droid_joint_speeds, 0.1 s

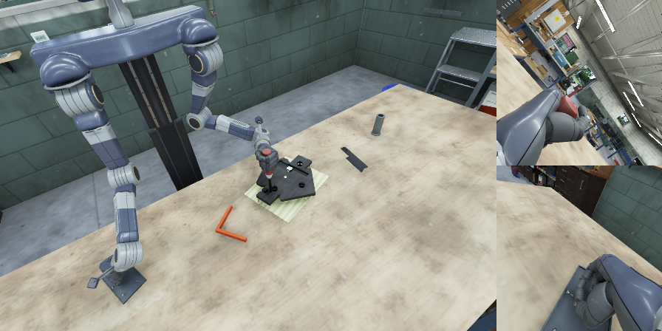R joints 13 15 -2 61 144 98 -33, 360 -408 7, 11 -28 -95, -87 -49 4, 0, tips 17 41 105, 19 51 108, 7 45 63, -10 43 56, -22 42 51. L joints 28 -20 9 94 111 -67 -22, 403 198 260, 45 -88 13, -88 -47 -10, 0, tips 36 -63 102, 20 -35 72, 6 -34 71, -9 -31 65, -22 -30 63. Torso joints 683. Base. Camera 941 -76 829, -67 30 -68, 50 86 -12

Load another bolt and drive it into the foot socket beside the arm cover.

[0.00, 0.00, 0.00, 0.00, 0.00, 0.00, 0.00, 1.00, 0.000, 0.000, 0.000, 0.000, 0.000, 0.000, 0.000, 0.000, 0.000, 0.000, 0.000, 0.000, 0.000, 0.000, 0.000, 0.00, 0.00, 0.00, 0.00, 0.00, 0.00, 0.00, 0.99, 0.000, 0.000, 0.000, 0.000, 0.000, 0.000, 0.000, 0.000, 0.000, 0.000, 0.000, 0.000, 0.000, 0.000, 0.000, 0.000, 0.000, 0.000, 0.00]
